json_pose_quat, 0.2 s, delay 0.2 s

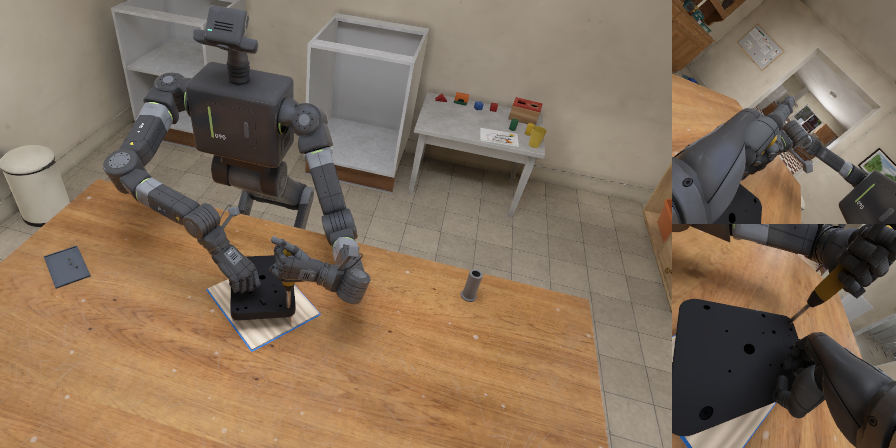R 467 196 93, 1 2 -100, 25 97 2, 4, tips 18 33 106, 18 61 108, 6 44 74, -10 40 66, -21 39 59. L 447 282 272, -56 -82 12, -82 53 -20, 0, tips 68 -94 79, 22 -34 68, 6 -30 60, -11 -25 55, -29 -43 71. Base. Camera 1317 625 1126, -75 -17 -65, -27 96 7
{"right": {"position": [0.467, 0.196, 0.093], "rotation": [0.002, 0.126, 0.992, 0.011], "gripper": 0.004, "thumb": [0.018, 0.033, 0.106], "index": [0.018, 0.061, 0.108], "middle": [0.006, 0.044, 0.074], "ring": [-0.010, 0.040, 0.066], "little": [-0.021, 0.039, 0.059]}, "left": {"position": [0.447, 0.282, 0.272], "rotation": [0.624, 0.250, -0.614, 0.414], "gripper": 0.000, "thumb": [0.068, -0.094, 0.079], "index": [0.022, -0.034, 0.068], "middle": [0.006, -0.030, 0.060], "ring": [-0.011, -0.025, 0.055], "little": [-0.029, -0.043, 0.071]}, "base": [0.000, 0.000, 0.000]}

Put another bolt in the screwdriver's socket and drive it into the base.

{"right": {"rotation": [0.003, 0.127, 0.992, 0.011], "index": [0.018, 0.060, 0.108], "ring": [-0.010, 0.040, 0.065]}, "left": {"position": [0.449, 0.279, 0.273], "rotation": [0.626, 0.256, -0.612, 0.409], "gripper": 0.001, "thumb": [0.064, -0.096, 0.079], "index": [0.022, -0.035, 0.063], "middle": [0.005, -0.033, 0.058], "ring": [-0.011, -0.028, 0.051], "little": [-0.029, -0.043, 0.070]}}
